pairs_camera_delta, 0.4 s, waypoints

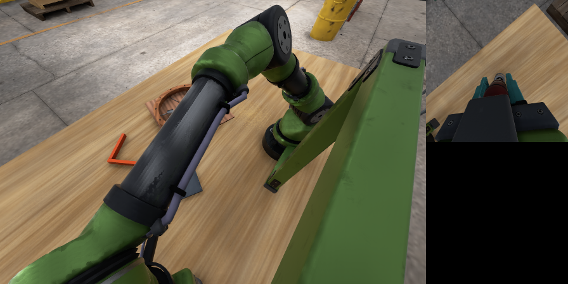R -45 271 213, 16 83 53, -92 31 -22, 39. Camera 534, 0 -55 -83

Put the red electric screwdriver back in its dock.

position x=-1 y=+24 z=+37 rotation rx=+0.0 ry=+0.0 rz=+0.1 grip=-10
